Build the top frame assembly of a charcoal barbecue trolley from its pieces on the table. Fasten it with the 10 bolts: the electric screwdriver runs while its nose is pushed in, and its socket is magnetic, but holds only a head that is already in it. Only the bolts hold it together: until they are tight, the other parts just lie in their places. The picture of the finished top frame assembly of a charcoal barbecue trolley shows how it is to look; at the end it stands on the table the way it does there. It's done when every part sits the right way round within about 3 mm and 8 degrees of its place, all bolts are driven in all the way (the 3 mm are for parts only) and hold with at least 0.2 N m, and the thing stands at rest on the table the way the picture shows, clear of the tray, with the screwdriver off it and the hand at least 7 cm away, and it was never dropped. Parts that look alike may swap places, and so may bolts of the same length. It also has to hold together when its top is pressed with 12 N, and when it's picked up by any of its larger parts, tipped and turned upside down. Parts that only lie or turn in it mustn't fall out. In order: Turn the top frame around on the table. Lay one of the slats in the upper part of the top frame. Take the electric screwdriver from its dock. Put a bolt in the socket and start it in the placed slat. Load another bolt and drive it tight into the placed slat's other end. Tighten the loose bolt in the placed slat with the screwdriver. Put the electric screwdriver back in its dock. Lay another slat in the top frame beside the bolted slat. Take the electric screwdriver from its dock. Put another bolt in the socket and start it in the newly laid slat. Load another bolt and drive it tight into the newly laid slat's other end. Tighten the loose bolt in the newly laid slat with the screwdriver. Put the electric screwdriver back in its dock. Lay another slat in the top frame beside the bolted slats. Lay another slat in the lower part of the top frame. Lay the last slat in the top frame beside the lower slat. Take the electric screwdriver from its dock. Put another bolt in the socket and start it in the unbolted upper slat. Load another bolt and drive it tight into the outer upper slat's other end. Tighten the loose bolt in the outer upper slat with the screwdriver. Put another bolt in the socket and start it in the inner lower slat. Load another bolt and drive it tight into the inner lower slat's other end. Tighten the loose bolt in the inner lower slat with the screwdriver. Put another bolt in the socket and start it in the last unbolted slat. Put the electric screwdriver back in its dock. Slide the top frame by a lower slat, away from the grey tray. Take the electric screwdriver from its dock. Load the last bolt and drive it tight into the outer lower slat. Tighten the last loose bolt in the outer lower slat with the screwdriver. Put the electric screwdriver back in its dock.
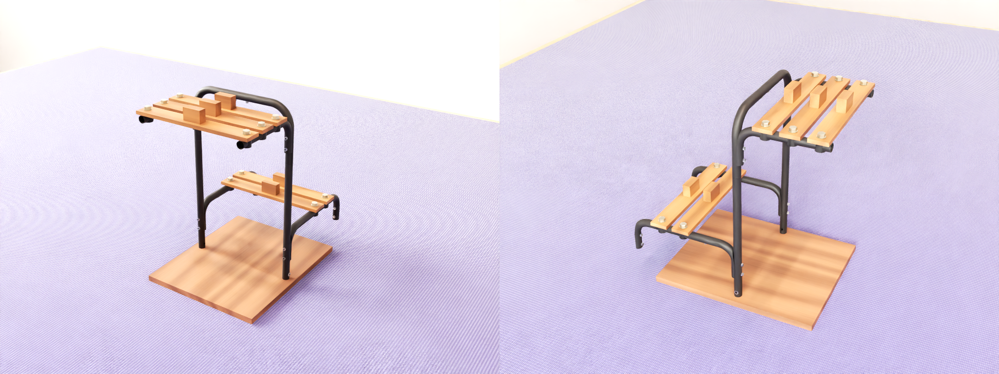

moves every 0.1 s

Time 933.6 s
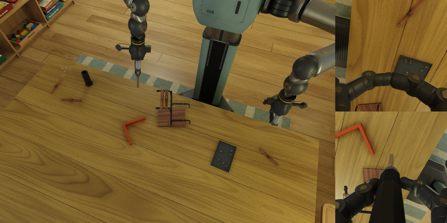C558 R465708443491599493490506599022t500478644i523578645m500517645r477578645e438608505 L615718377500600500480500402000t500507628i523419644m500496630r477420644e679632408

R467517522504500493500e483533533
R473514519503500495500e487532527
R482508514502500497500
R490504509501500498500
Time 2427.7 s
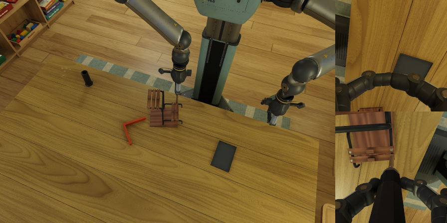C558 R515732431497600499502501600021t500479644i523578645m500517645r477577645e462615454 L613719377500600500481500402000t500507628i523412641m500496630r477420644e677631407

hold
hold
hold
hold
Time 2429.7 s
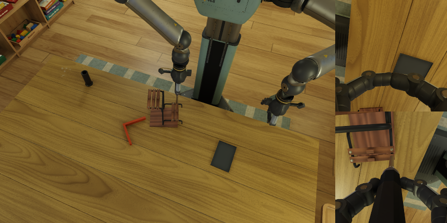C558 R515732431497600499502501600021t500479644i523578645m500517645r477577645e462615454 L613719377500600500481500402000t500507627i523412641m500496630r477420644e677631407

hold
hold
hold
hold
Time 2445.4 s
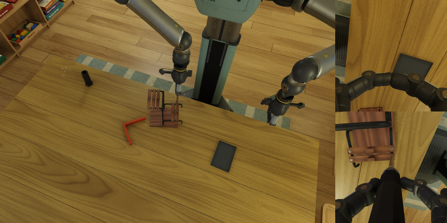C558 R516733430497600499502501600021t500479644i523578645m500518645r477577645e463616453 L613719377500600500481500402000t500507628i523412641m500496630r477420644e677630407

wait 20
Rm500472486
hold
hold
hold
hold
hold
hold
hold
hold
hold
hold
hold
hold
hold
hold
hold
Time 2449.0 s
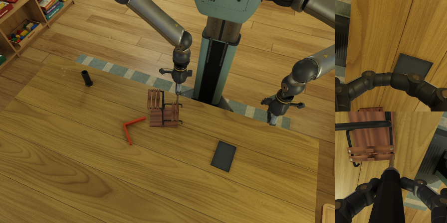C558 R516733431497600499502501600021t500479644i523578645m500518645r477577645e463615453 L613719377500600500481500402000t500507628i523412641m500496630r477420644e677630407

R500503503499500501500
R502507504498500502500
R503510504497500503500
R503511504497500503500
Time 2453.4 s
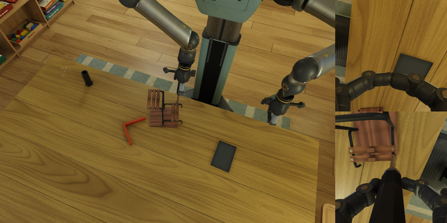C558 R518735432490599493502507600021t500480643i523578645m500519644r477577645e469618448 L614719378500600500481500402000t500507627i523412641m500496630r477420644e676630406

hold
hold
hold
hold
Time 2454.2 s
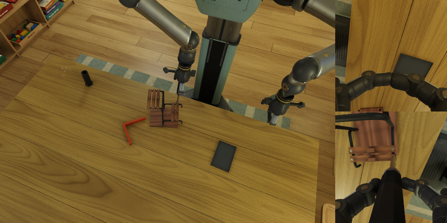C558 R518735432490599493502507600021t500480643i523578645m500519644r477577645e469618448 L614719378500600500481500402000t500507628i523412641m500496630r477420644e676630406

hold
hold
R496512503
R497506504
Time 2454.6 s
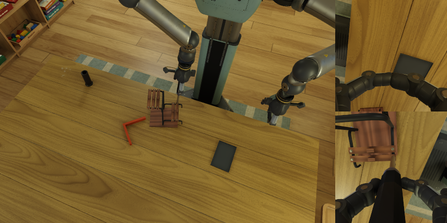C558 R518735432490599493502507600021t500480644i523578645m500519644r477577645e469617448 L614719377500600500481500402000t500507627i523412641m500496630r477420644e676630406

R498501505
R499497505500500500500
R496496500503500497500e492496506
R491498495507500493500
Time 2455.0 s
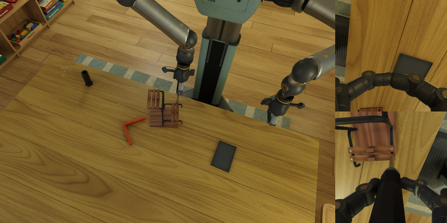C558 R517733431493600496502504600021t500479644i523578645m500518645r477577645e467616450 L613719377500600500481500402000t500507627i523412641m500496630r477420644e677630407

R488500492508500491500
R488500491508500491500
R488501491509500491500
R488501491509500491500
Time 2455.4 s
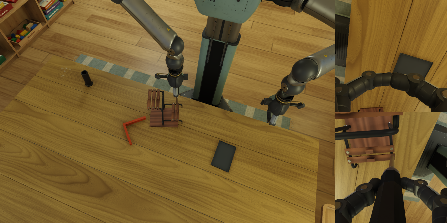C558 R512734427507599509502491600022t500479644i523578645m500518645r477577645e459617455 L613719377500600500481500402000t500507628i523412641m500496630r477420644e677630407

R488502492508500491500
R488502492508500491500
R488503491508501491500
R488504491508501491500
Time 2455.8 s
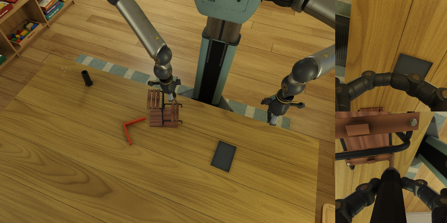C558 R508735423521596521500479598022t500479644i523578645m500518645r477577645e457621457 L613719377500600500481500402000t500507628i523412641m500496630r477420644e677630407

R488504491508500491500e501518497
R489504492507500492500
R493502496504500495500
R497498499
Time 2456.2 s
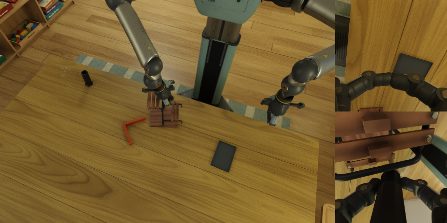C558 R504736420530591529497470595022t500479644i523578645m500518645r477577645e457626457 L613719377500600501481500402000t500507627i523412641m500496630r477420644e677631407

R499492501
R499486500
R502480497498500502500
R506476493496500505500
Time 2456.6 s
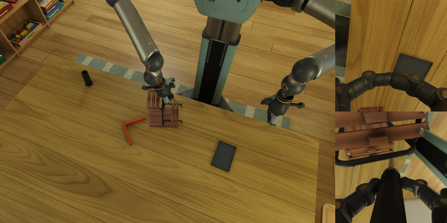C558 R505730419528592527498472596022t500479644i523578645m500518645r477577645e457623457 L613719377500600500481500402000t500507628i523412641m500496630r477420644e677631407

R512473485492500510500
R517476479488500514500
R520486475485501516500
R520498475485501516500
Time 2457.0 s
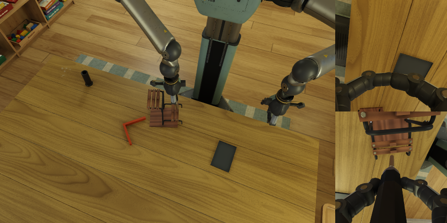C558 R512723409508599509503490599022t500479644i523578645m500518645r477577645e462615453 L613719377500600500481500402000t500507628i523412641m500496630r477420644e677631407

R517507480488500513500
R511510487492500509500
R504508495
R500504500
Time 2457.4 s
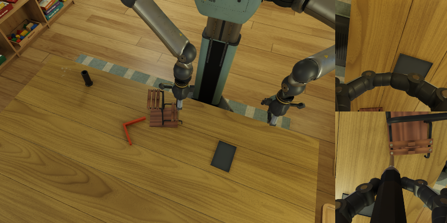C558 R516727403497600500504500600022t500479644i523578645m500518645r477577645e472615447 L614719377500600501481500402000t500507628i523412641m500496630r477420644e677631407

R499502502
hold
R500499502
hold
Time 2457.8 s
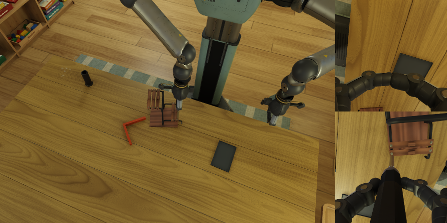C558 R515727404497600500503500600022t500479644i523578645m500518645r477577645e472616447 L613719377500600500481500402000t500507628i523412641m500496630r477420644e677631407

hold
hold
hold
hold
hold
hold
hold
hold
hold
hold
hold
hold
hold
hold
hold
hold
Rt500520492
hold
hold
hold
hold
hold
hold
hold
hold
hold
hold
Rm500471486
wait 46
R499498502499502500500
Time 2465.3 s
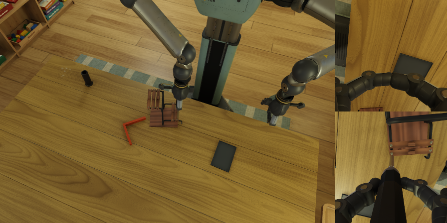C558 R515727404497600500503500600022t500479644i523578645m500518645r477577645e471616447 L613719377500600500481500402000t500507628i523412641m500496630r477420644e677631407

R499498502499507500500
R499497502500513500500
R498497501500519500500
R498497502499522500500e499503500
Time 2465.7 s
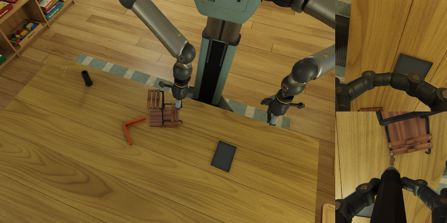C558 R515727404497600500521501598022t500479644i523578645m500518645r477577645e470617447 L613719377500600500481500402000t500507628i523412641m500496630r477420644e677631407

R498497503499524500500
R498496503499522500500
R498497502499518500500
R499498501500513500500
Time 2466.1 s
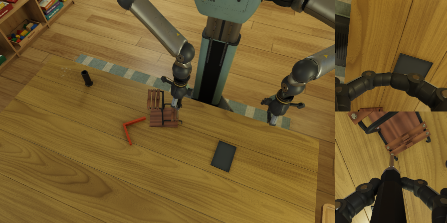C558 R515726404497600500551502586022t500479644i523578645m500518645r477577645e469619448 L613719377500600500481500402000t500507627i523412641m500496630r477420644e677630407

hold
R500499501500502500500
hold
hold
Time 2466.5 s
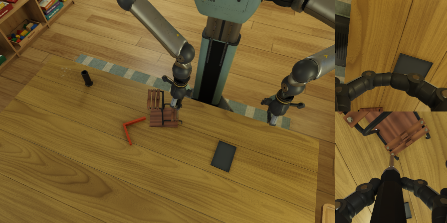C558 R515726404497600500556502583022t500479644i523578645m500518645r477577645e469619448 L613719377500600500481500402000t500507628i523412641m500496630r477420644e677630407

hold
hold
hold
hold
hold
hold
hold
hold
hold
hold
hold
hold
hold
hold
hold
hold
hold
hold
hold
hold
hold
hold
Rm500471485
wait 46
R499501502
R500505502
R500508502
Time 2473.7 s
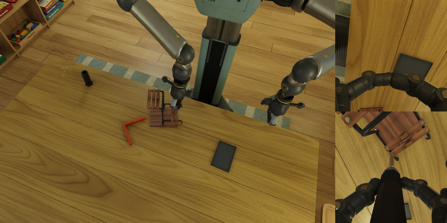C558 R515728404497600500556501583022t500479644i523578645m500518645r477577645e469620448 L613719377500600500481500402000t500507627i523412641m500496630r477420644e677630407

R500509501
R500507501
R500503501
R500501502m500470485
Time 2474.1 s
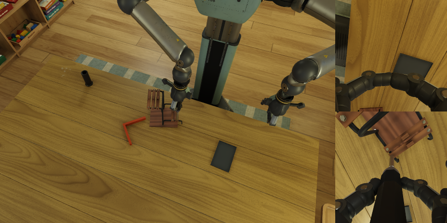C558 R515731404497600500556502583022t500479644i523578645m500518645r477577645e470622447 L613719377500600500481500402000t500507628i523412641m500496630r477420644e677630407

R500501502
R500501502
R499500502
R499500502
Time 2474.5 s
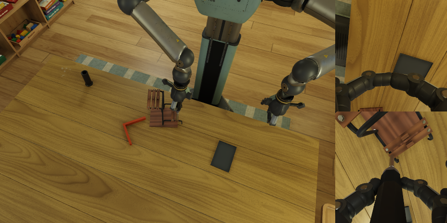C558 R515732404497600500556502583022t500479644i523578645m500518645r477577645e470623447 L613719377500600500481500402000t500507627i523412641m500496630r477420644e677630407

hold
hold
hold
hold
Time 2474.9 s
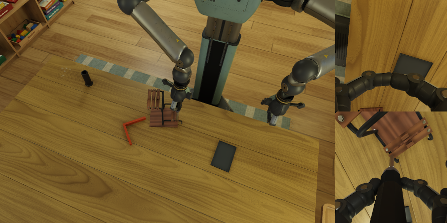C558 R515732404497600500556502583022t500479644i523578645m500518645r477577645e469623447 L613719377500600500481500402000t500507627i523412641m500496630r477420644e677630407

hold
hold
hold
hold
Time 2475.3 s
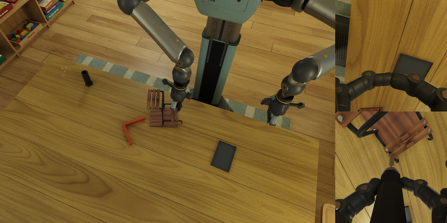C558 R515732404497600500556502583022t500479644i523578645m500518645r477577645e469623447 L613719377500600500481500402000t500507627i523412641m500496630r477420644e677630407

hold
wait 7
Rt500519493
hold
hold
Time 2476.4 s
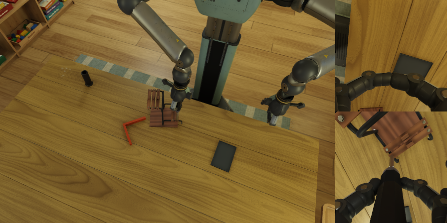C558 R515732404497600500556502583022t500479644i523578645m500518645r477577645e469623447 L613719377500600500481500402000t500507627i523412641m500496630r477420644e677630407

hold
Rt500520492
hold
hold
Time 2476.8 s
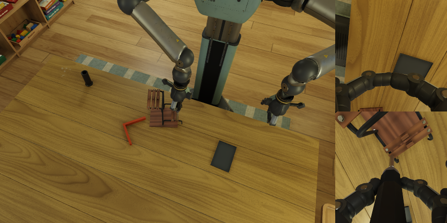C558 R515732404497600500556502583022t500479644i523578645m500518645r477577645e469623447 L613719377500600500481500402000t500507628i523412641m500496630r477420644e677630407

hold
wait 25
R500500501500499500500
R500500501500493500500
R499500502499486500500
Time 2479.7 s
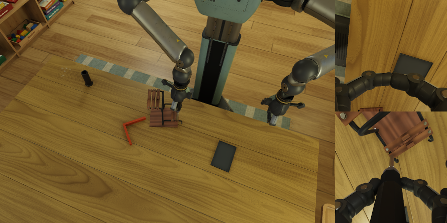C558 R515732404497600500550502586022t500479644i523578645m500518645r477577645e470623447 L613719377500600500481500402000t500507627i523412641m500496630r477420644e677630407

R499501502499483500500
R499501501500483500500e504495499
R499500501500482500500
R499500501500482500500
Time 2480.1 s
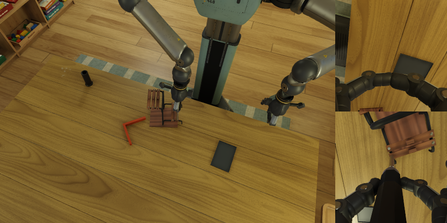C558 R515732404497600499526502597022t500479644i523578645m500518645r477577645e470621447 L614719377500600500481500402000t500507627i523412641m500496630r477420644e677632407

R498500501500482500500
R498500501500482500500
R499500502500483500500
R500500502500484500500
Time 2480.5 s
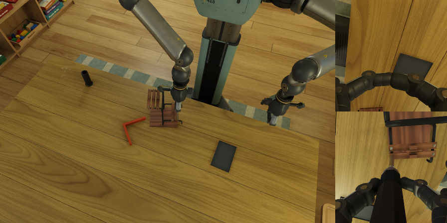C558 R514732404498600499500501600022t500479644i523578645m500518645r477577645e471619447 L613719377500600500481500402000t500507627i523412641m500496630r477420644e677632407

R500500501499489500500
hold
hold
R499500501
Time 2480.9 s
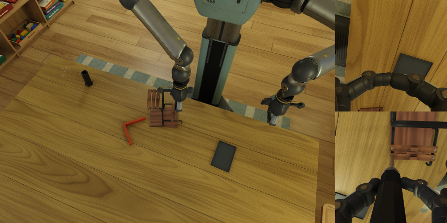C558 R514732404498600498493502600022t500479644i523578645m500518645r477577645e471618447 L613719377500600500481500402000t500507627i523412641m500496630r477420644e677632407

hold
hold
hold
hold
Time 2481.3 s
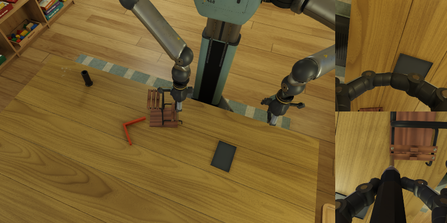C558 R514732404498600498493502600022t500479644i523578645m500518645r477577645e471618447 L613719377500600500481500402000t500507627i523412641m500496630r477420644e677632407

hold
hold
hold
hold
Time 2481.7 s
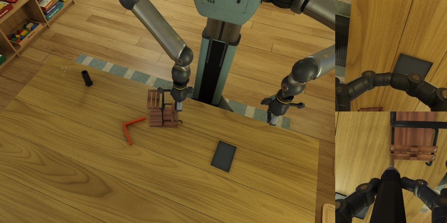C558 R514732404498600498493502600022t500479644i523578645m500518645r477577645e471618447 L613719377500600500481500402000t500507627i523412641m500496630r477420644e677632407

hold
hold
hold
hold
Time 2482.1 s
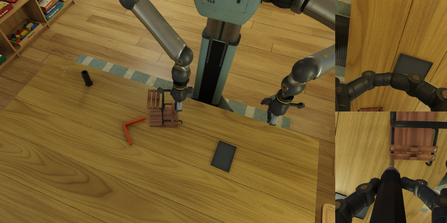C558 R514732404498600498493502600022t500479644i523578645m500518645r477577645e471618447 L613719377500600500481500402000t500507627i523412641m500496630r477420644e677632407

hold
hold
hold
hold
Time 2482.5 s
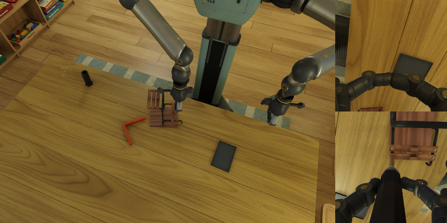C558 R514732404498600498493502600022t500479644i523578645m500518645r477577645e471618447 L613719377500600500481500402000t500507628i523412641m500496630r477420644e677632407

hold
hold
hold
hold
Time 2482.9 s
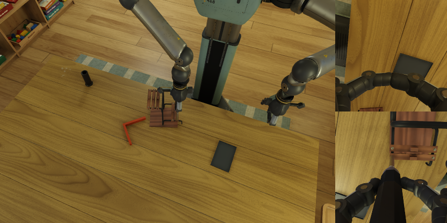C558 R514732404498600498493502600022t500479644i523578645m500518645r477577645e471618447 L613719377500600500481500402000t500507627i523412641m500496630r477420644e677632407

R500500501500502500500
R499500501500509500500
R499500502500515500500
R500500502500517500500
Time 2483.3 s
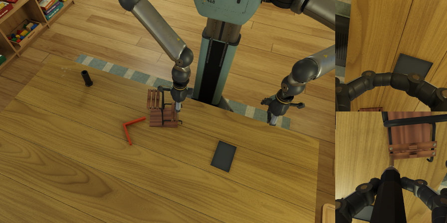C558 R514733404497600499508501600022t500479644i523578645m500518645r477577645e471619447 L613719377500600500481500402000t500507627i523412641m500496630r477420644e677632407

R500499501499518500500
R500498501499518500500
R500498501500518500500
R500498501500517500500
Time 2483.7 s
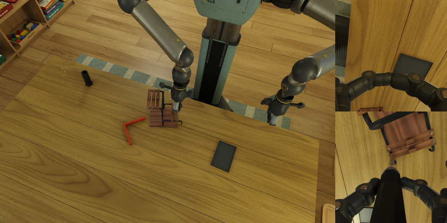C558 R515733404497600499535502594022t500479644i523578645m500518645r477577645e470622447 L613719377500600500481500402000t500507627i523412641m500496630r477420644e677632407

R500499502500517500500
R500499502499517500500
R499499502500515500500
R499499502500509499500
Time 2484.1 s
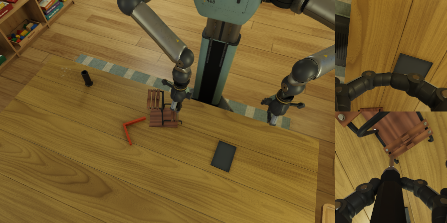C558 R514733404497600500555502583022t500479644i523578645m500518645r477577645e469624448 L613719377500600500481500402000t500507628i523412641m500496630r477420644e677632407

R500499501
hold
hold
hold
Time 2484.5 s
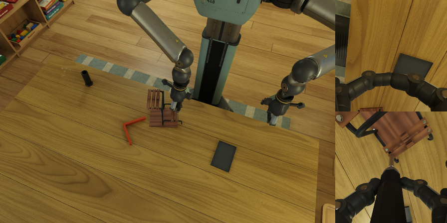C558 R515733404497600500556502583022t500479644i523578645m500518645r477577645e469624448 L613719377500600500481500402000t500507627i523412641m500496630r477420644e677632407

hold
hold
hold
hold
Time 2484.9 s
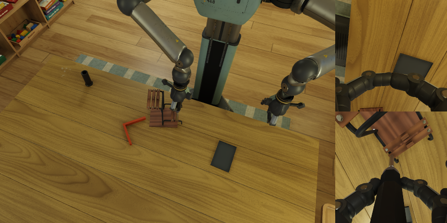C558 R515733404497600500556502583022t500479644i523578645m500518645r477577645e469624448 L613719377500600500481500402000t500507627i523412641m500496630r477420644e677632407

hold
hold
hold
hold
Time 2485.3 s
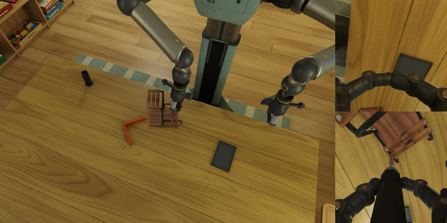C558 R515733404497600500556502583022t500479644i523578645m500518645r477577645e469624448 L613719377500600500481500402000t500507627i523412641m500496630r477420644e677632407

hold
hold
hold
hold
